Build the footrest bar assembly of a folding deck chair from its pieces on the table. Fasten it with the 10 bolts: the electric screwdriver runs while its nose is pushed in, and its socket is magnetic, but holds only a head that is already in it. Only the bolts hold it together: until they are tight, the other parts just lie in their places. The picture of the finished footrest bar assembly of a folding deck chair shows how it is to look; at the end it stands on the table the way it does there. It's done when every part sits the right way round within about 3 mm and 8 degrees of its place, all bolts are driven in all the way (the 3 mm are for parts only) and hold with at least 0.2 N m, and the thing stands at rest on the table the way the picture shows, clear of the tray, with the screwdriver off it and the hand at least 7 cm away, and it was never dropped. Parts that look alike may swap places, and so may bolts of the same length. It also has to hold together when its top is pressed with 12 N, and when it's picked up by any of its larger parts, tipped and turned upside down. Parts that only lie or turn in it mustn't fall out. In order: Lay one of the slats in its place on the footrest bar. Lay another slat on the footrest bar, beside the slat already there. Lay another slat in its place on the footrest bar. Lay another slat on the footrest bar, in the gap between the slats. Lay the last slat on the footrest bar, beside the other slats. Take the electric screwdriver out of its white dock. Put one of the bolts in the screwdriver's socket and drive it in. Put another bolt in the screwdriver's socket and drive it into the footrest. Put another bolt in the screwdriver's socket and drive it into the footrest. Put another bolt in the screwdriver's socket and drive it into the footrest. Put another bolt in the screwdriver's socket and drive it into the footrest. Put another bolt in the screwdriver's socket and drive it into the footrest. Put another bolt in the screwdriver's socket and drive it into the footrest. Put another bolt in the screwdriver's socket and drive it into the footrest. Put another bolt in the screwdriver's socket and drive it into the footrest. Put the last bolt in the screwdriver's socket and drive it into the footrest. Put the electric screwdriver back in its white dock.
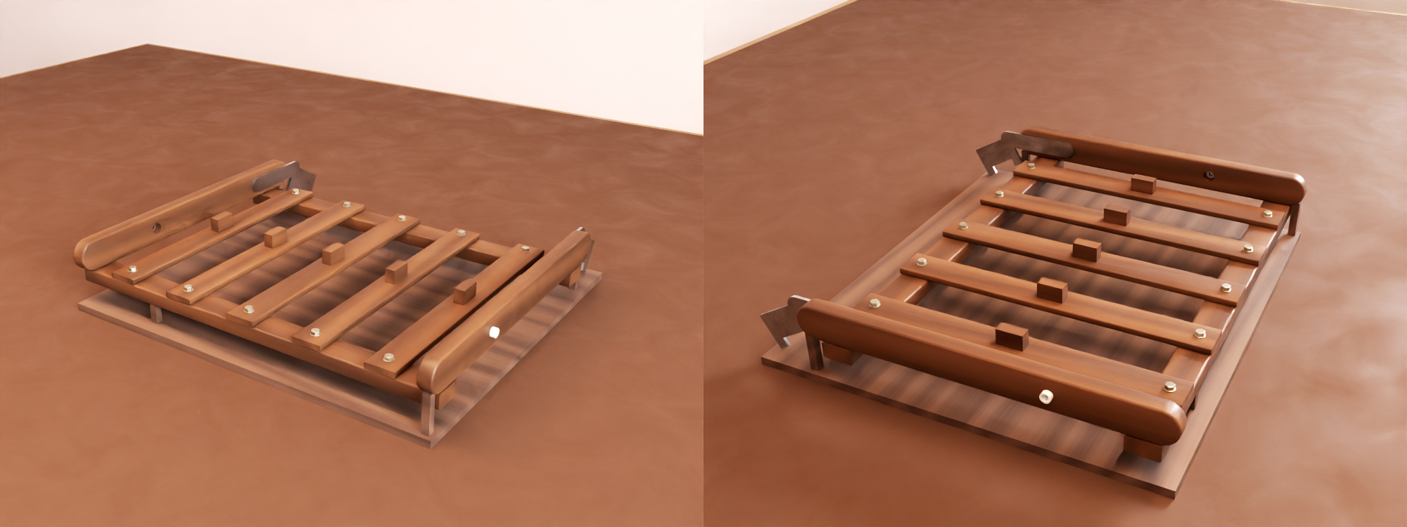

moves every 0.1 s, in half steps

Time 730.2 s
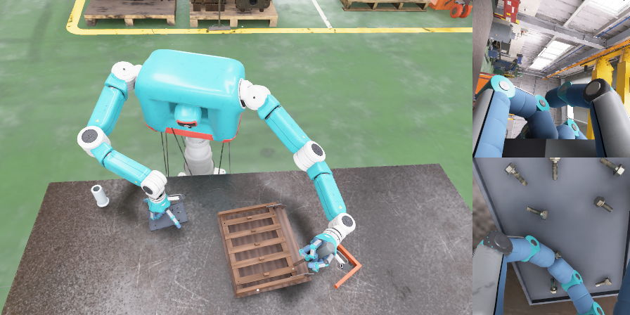C549 R438778410500600500440499420000t500494610i593500611m500506610r406500610e377715449 L564725339432484428570456444000t500503615i506500578m500489578r492500578e581725447

Rm500496498r503500503 Li498500440m501488440r487499438
Ri497500502 Li496500442m501488440r486499439
Rr503500502 Li495500440m501488440r487499438
R500498503r501500501 Li498500440m501488440r486499439
R498492504 Li497500441m501488440r487499438
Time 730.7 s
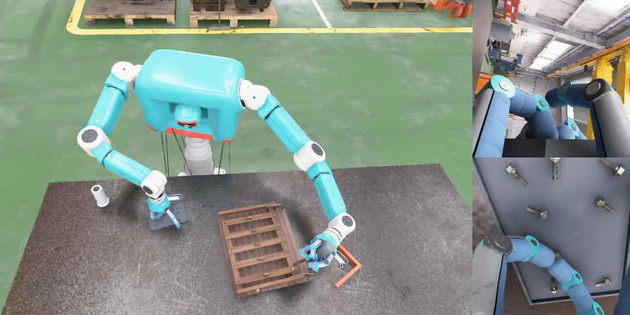C549 R438778410500600500440500420000t500494610i590500613m500506610r409500613e377715449 L564725339432484428570456444000t500503615i506500578m500489578r492500578e581725447

R500484503m500496497r501500501 Li495500440m501488440r486499439
R500478500t500503498i499500501m500495496r500500499 Li494500441m501488440r487499438
R500478500t500504498i498500502m500494496 Li497500440m501488440r486499439
R500482503t500504497i497500502m500493495r500500499 Li496500442m501488440r487499438
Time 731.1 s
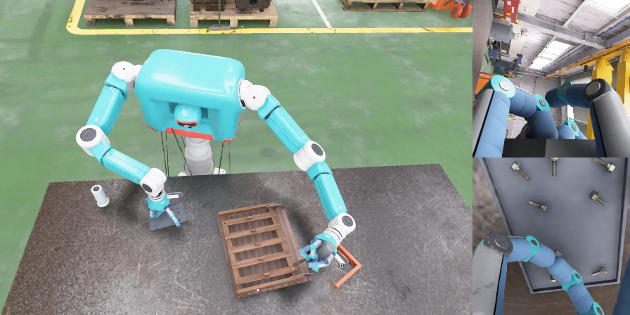C549 R438774410500600500440500420000t500494610i589500615m500505611r411500615e377714449 L564725339432484428570456444000t500503615i506500578m500489578r492500578e581725447

R500488503t500505497r499500499 Li498500440m501488440r486499439
Rt500506496m500491493 Li496500442m501488440r487499438
Ri497500502m500490493r498500499 Li495500440m501488440r486499439
Rt500506495i497500502m500489492 Li498500440m501488440r487499438
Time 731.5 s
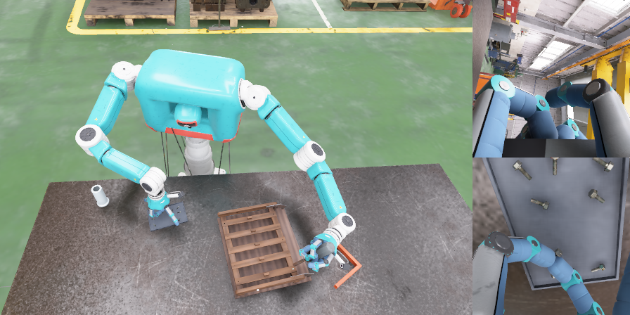C549 R438774410500600500440500420000t500495611i585500617m500505611r412500616e377713449 L564725339432484428570456444000t500503615i506500578m500489578r492500578e581725447

Rt500507495i496500502m500488491r499500499 Li497500441m501488440r486499439
Rt500508494i496500502m500488490 Li495500440m501488440r487499438
Rm500487489r502500501 Li494500441m501488440r486499439
Ri497500502r504500502 Li497500440m501488440r487499438
Rt500506496i499500501m500491493r504500503 Li496500442m501488440r486499439
Rt500503498i502500499m500495496r503500502 Li498500440m501488440r487499438
Ri505500497r500500499 Li496500442m501488440r486499439
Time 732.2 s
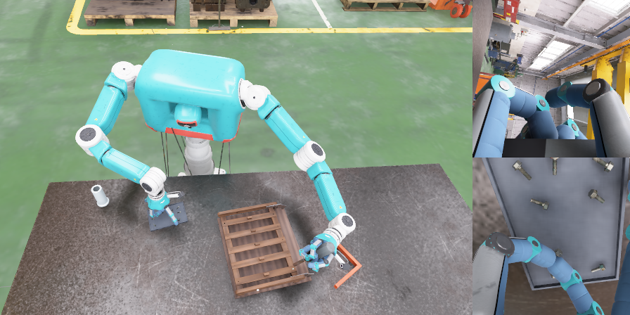C549 R438774410500600500440500420000t500495611i581500619m500505611r416500618e377713449 L564725339432484428570456444000t500503615i506500578m500489578r492500578e581725447

Ri506500496r497500498 Li495500440m501488440r487499438
Ri505500497 Li498500440m501488440r486499439
Ri504500497r496500498 Li497500441m501488440r487499438
Li495500440m501488440r486499439
Ri502500499r498500498 Li494500441m501488440r487499438
